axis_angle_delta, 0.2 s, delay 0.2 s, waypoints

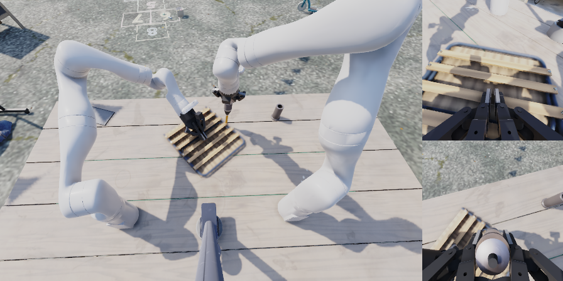R 494 -105 205, 41 -12 -90, -27 -96 0, 38. L 408 19 49, -53 -53 -66, -75 65 8, 6. Camera -92 -3 811, 52 -2 -85, -4 -100 0

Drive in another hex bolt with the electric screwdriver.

right position: -0.1 0.3 0.1; rotation: 0.22 -0.95 0.21 0.1; gripper: 2.8
left position: -0.1 -0.1 0.1; rotation: -0.99 0.13 -0.03 0.3; gripper: 0.8
